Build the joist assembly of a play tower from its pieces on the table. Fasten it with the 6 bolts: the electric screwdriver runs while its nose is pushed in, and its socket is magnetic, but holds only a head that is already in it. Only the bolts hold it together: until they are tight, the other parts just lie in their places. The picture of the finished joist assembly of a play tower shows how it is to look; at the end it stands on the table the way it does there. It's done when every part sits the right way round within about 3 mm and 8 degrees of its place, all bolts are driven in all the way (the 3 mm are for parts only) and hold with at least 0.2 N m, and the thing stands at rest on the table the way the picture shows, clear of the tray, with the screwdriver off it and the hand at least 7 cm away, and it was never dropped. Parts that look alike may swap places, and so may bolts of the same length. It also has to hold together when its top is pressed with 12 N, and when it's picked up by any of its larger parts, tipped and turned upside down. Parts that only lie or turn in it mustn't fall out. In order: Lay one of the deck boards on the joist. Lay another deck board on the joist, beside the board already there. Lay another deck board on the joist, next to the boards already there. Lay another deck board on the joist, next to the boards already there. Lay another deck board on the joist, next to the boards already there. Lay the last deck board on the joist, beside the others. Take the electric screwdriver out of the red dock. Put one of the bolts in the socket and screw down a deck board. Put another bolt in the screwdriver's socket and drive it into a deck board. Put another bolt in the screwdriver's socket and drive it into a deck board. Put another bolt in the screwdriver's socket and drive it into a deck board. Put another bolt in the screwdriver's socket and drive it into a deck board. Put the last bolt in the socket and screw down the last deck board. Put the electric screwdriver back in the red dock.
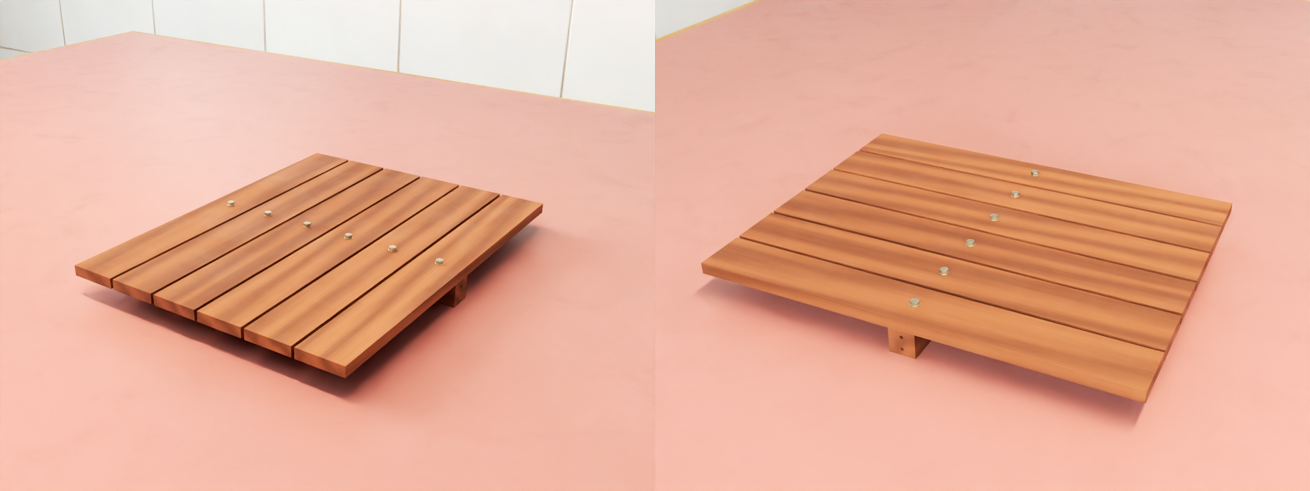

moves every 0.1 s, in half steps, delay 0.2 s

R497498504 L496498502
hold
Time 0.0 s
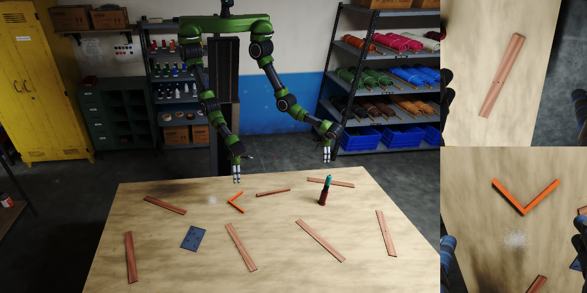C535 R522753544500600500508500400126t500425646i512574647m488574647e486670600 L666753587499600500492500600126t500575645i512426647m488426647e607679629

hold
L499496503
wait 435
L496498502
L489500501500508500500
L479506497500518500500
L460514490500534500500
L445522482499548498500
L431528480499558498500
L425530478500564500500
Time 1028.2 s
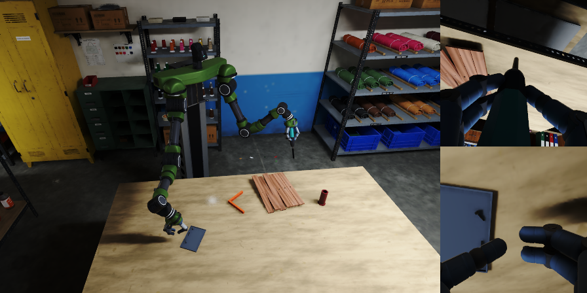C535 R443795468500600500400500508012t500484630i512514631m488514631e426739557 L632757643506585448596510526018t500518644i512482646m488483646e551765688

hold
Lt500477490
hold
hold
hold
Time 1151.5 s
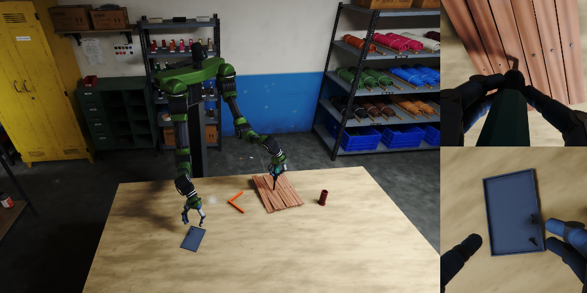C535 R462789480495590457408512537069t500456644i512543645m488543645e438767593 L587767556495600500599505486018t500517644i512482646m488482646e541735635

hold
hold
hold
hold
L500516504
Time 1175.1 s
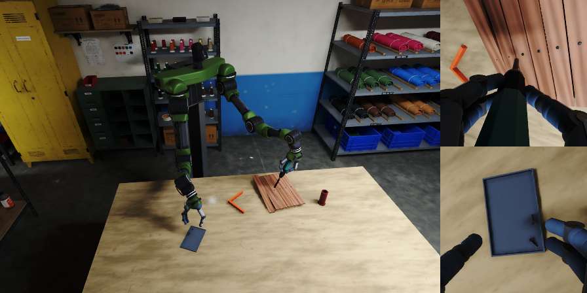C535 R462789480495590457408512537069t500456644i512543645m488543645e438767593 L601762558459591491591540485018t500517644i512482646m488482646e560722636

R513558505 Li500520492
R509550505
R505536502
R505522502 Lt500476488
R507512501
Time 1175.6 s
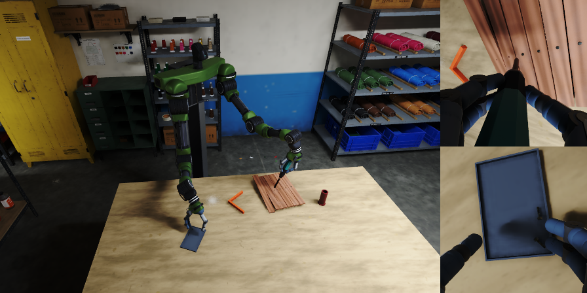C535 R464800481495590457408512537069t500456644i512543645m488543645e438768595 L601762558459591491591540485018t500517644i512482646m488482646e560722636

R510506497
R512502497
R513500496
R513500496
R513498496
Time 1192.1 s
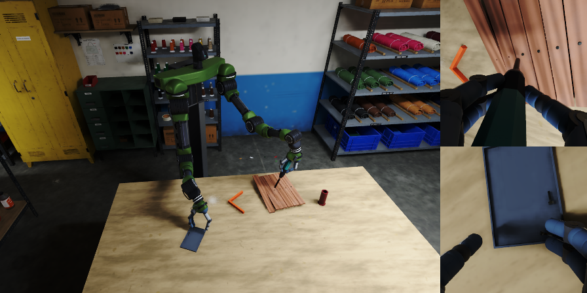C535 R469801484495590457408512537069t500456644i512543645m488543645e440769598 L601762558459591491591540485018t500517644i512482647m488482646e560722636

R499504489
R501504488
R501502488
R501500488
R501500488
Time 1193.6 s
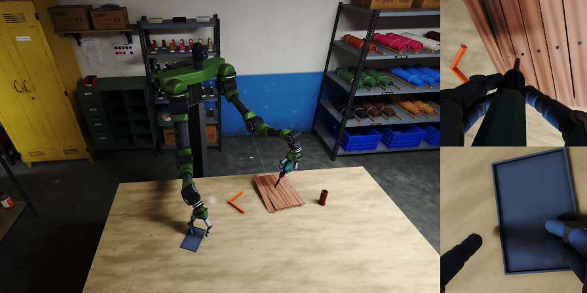C535 R470802475495590457408512537069t500456644i512543645m488543645e441766590 L601762558459591491591540485018t500517644i512482647m488482646e560722636

R469442515
R460432519
R460438519
R470456516
R485476510
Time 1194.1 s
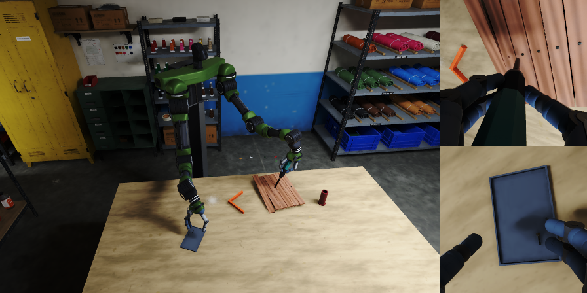C535 R465792477495590456408513537069t500456644i512543645m488543645e439766590 L601762558459591491591540485018t500517644i512482647m488482646e560722636

hold
hold
hold
hold
hold
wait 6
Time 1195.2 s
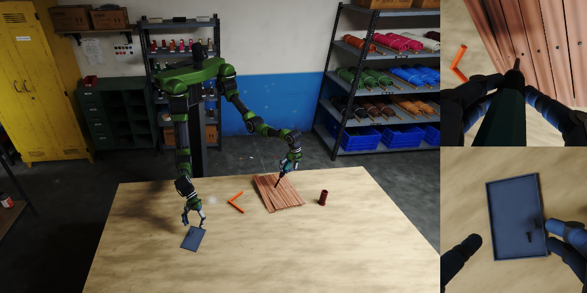C535 R462789478495590457408512537069t500456644i512543645m488543645e438766591 L601762558459591491591540485018t500517644i512482647m488482646e560722636

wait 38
Lt500477489
R500498504502500499500t500503497i500498498m500498498
R498500505506502499500t500509499i500494499m500494499
R497502508513504498500t500515498i500489499m500489499
R496506511521506497500t500522495i500483497m500483497
R497508512526508494500t500516495i500487497m500487497
R495510513532508493500t500513494i500489496m500489496
R494512516535510494500t500502498i500498498m500498498
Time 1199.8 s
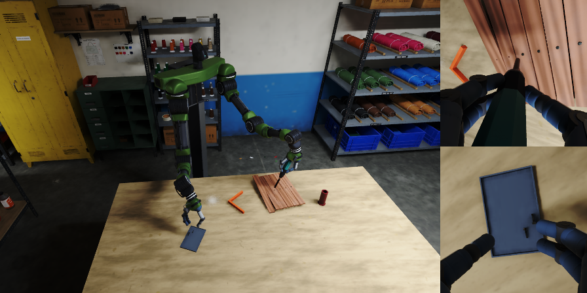C535 R462790479495593465409510540037t500474640i512529643m488529643e438765589 L601762558459591491591540485018t500517644i512482647m488482646e560722636

R493516514539510493500t500509490i500487487m500486487
R494516516539510493500t500514482i500485483m500484483
R495514513534508493500t500515483i500484485m500484485
R496508511524506495500t500496501i500501500m500501500
R497504508514504498500i500505505
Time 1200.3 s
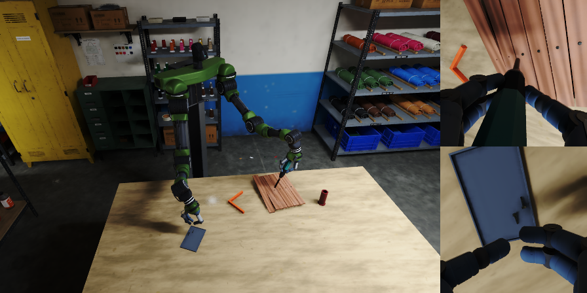C535 R461794483499600494413502549000t500493622i512510626m488509625e438760579 L601762558459591491591540485018t500517644i512482647m488482646e560722636

hold
hold
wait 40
Lm500520491
hold
hold
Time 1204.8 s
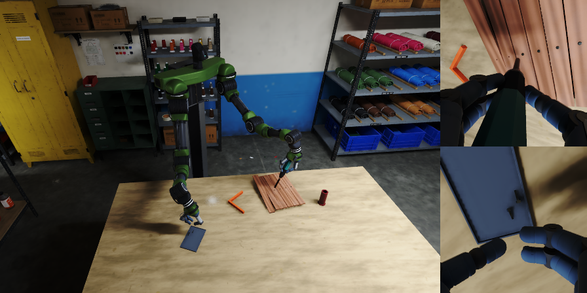C535 R460795484500600500414500550013t500484630i512514630m488514630e438759577 L601762558459591491591540485018t500517644i512482647m488482646e560722636

Lm500520492
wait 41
Rt500501500
R499510503500502500500i500499500m500499500
R498526501500504500500t500502500i500498500m500498500
R498548501500508500500t500502499
R499560498500510500500t500504498i500497499m500497499
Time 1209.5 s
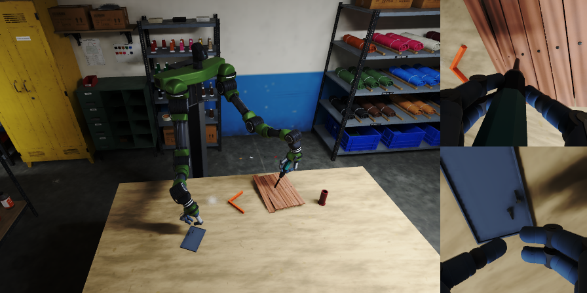C535 R460795484500600500414500550012t500485630i512514630m488514630e438759577 L601762558459591491591540485018t500517644i512482647m488482646e560722636

R500560500t500501500i500499500m500499500
R500546500498504501500
R499530503m500501501
R499518503i500501500
R500508504
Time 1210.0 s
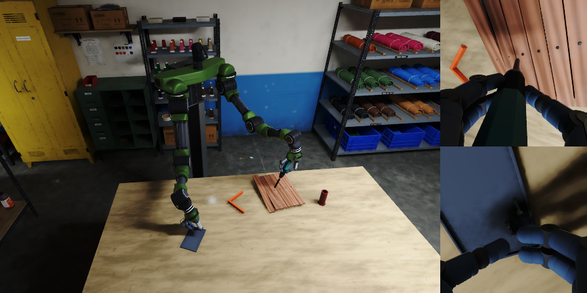C535 R460807483500600501416500555007t500487629i512512630m488512630e438760578 L601762558459591491591540485018t500517644i512482647m488482646e560722636

Rt500499500
hold
Rt500502501i500498501m500497500
Rt500504501i500496501m500495500
Rm500495500
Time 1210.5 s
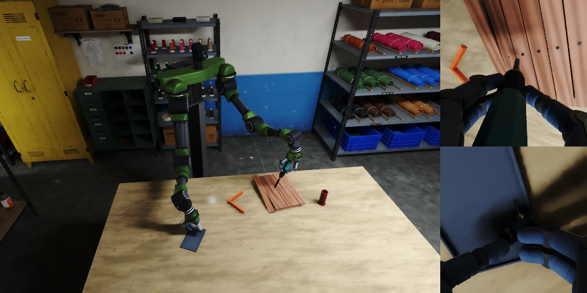C535 R460809483500600500416500555008t500487629i512512630m488512631e438760579 L601762558459591491591540485018t500517644i512482647m488482646e560722636

Rt500505500i500495500m500495499
Rt500504501i500495500m500495500
Rt500501499i500499499m500498499
Rt500503499i500498499m500497499
Ri500498499m500497499
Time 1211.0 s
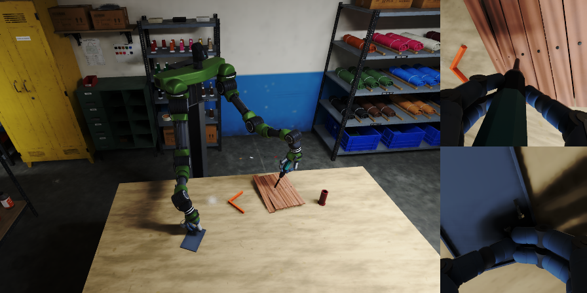C535 R460809483500600500416500555000t500494629i512506631m488506631e438760579 L601762558459591491591540485018t500517644i512482647m488482646e560722636

R499494503t500503499m500497499
hold
Ri500498499
R501500502
hold
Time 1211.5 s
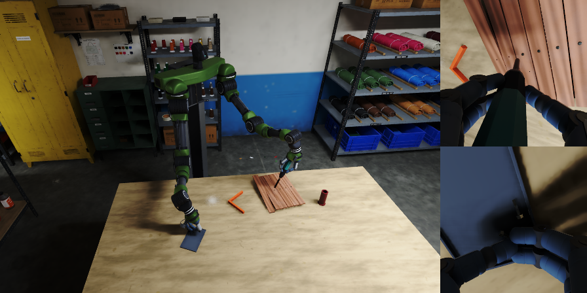C535 R460809483500600500416500555000t500495628i512505630m488504630e438760579 L601762558459591491591540485018t500517644i512482647m488482646e560722636

hold
hold
Lt500476489
hold
hold
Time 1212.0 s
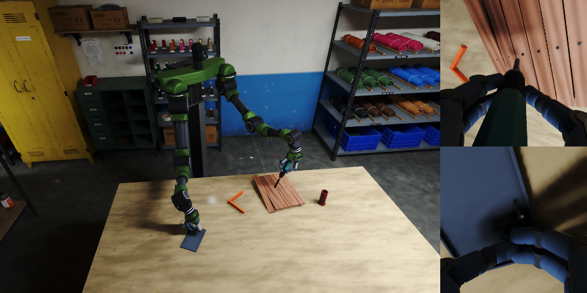C535 R460809483500600500416500555000t500495628i512505630m488504630e438760579 L601762558459591491591540485018t500517644i512482647m488482646e560722636

hold
Rt500502499
R499496503t500505497i500496498m500496498
R499492503t500506496i500495497m500495497
R499480503
R499466503m500495497
R499448503t500504498i500496498m500496498
R499436503
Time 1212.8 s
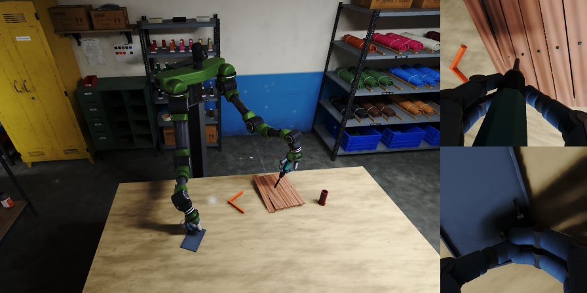C535 R460808483500600500416500555000t500497627i512504629m488503630e438760579 L601762558459591491591540485018t500517644i512482647m488482646e560722636

R499436503
R500446504
R500464504i500497498
Rt500503498
hold
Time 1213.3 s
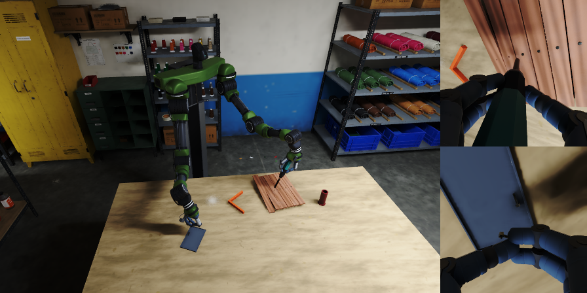C535 R460796483500600500417500555000t500497627i512503630m488503630e438759577 L601762558459591491591540485018t500517644i512482647m488482646e560722636

hold
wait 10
R502498504t500504498i500496498
R512494512495494498500t500508495i500493496m500493496 L495494503498502501500
R528490522489486496500t500509494m500492495 L487492500495502504500
R553484541480472494500t500507495i500494496m500493496 L476488496493504508500
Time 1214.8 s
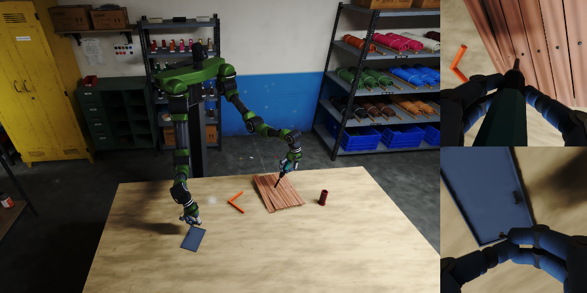C535 R461795483500600499416500554000t500497627i512503630m488503630e438759578 L601762558459591491590540485018t500517644i512482647m488482646e560722636

R575480555474462492500t500506496i500495497m500495497 L470482492490504511500
R592476567470456492500 L461478488486504513500
R599472572469452490500 L453478485485506516500
R598472571471452490500 L448476483484506517500
R595472568472452489500 L450476484484506517500
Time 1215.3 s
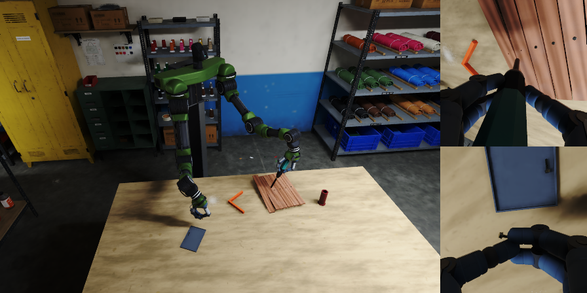C535 R474791492506598484406511533000t500497627i512503630m488502629e440764587 L595759556452587486587544480018t500517644i512482647m488482646e559724637

R589472566475456490500 L455474484484506517500
R589472566475456490500 L455476484485506516500
R592474567477456489500 L452474483484506519500
R596474567476454487500 L447472481483508519500
R596476567478454486500 L448472483483508519500
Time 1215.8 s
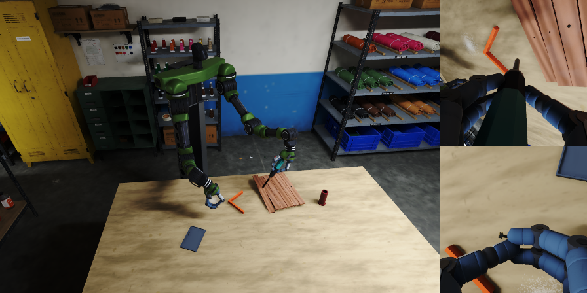C535 R495785506522592469402521496000t500497627i512503630m488502629e442769599 L584755551442579479580552470018t500517644i512482647m488482646e557727638

R595476565478456486500 L450474484484508517500
R595476563479456484500 L452474483484506517500
R597474564479456484500 L452476483484506517500
R595478565479456484500 L456478486485506516500
R590480563481460483500 L464482489488504512500
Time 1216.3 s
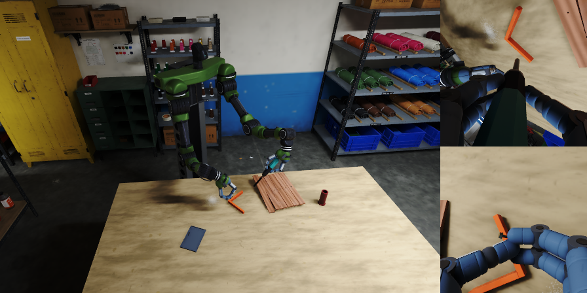C535 R516780520542583464412527460000t500497627i512503630m488502629e444771606 L573749547431567474571558459018t500517644i512482647m488482646e555729638

R573484551484466485500 L472486491492504511500
R553486537490476489500 L480488494493502508500
R530490521495486494500 L488492497
hold
R502496504499498498500
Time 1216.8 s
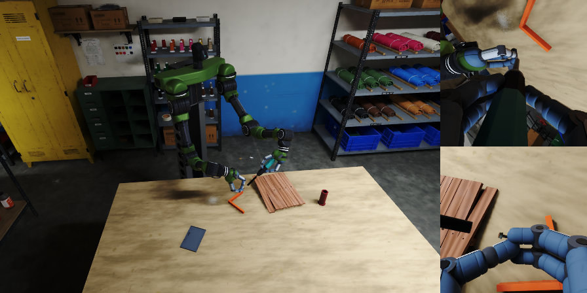C535 R533777531558574467428528436000t500497627i512503630m488502629e446771607 L566746544425559471565560453018t500517644i512482647m488482646e553731638

hold
hold
hold
hold
hold
hold
hold
hold
hold
hold
hold
hold
hold
hold
hold
hold
hold
hold
hold
hold
hold
hold
hold
hold
hold
Lm500519492
hold
hold
hold
Lt500476488
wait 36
R503494501498500501500
R504490500496500500500
R507486501496502500500
